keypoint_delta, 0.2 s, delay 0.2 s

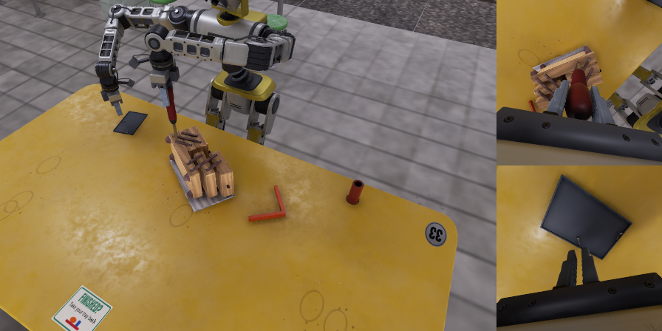R -573 942 1210, 0 100 0, 48 0 -88, 10. L -265 675 937, -2 100 0, 14 1 99, 34. Base. Camera 1008, 0 73 68, 100 0 0

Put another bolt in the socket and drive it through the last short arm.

R500500500498500504502500496 L500503500495500466505500533 B500500500
